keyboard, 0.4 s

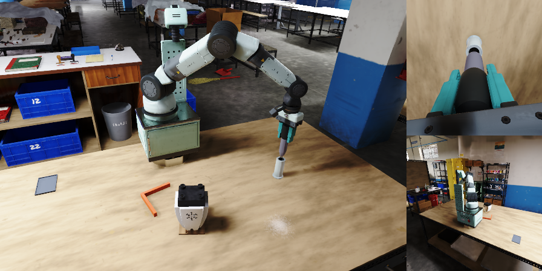R 353 586 970, 0 100 0, -61 0 80, 37. Camera 797, 1 52 86, 100 -1 0

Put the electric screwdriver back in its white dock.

> f9 x37
